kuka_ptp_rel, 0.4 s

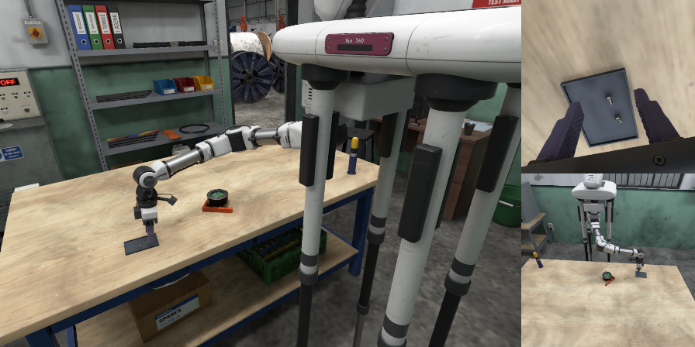R joints -12 78 -97 80 -102 75 -168, 593 486 42, 2 11 -99, -99 14 0, 56. Torso joints 688. Base. Camera -361 636 678, 75 -50 -42, -56 -83 -2

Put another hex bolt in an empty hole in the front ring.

PTP_REL {A1 -0.04, A2 -0.11, A3 -0.14, A4 -0.17, A5 0.04, A6 -0.21, A7 -0.91}
GRIP(33.3)
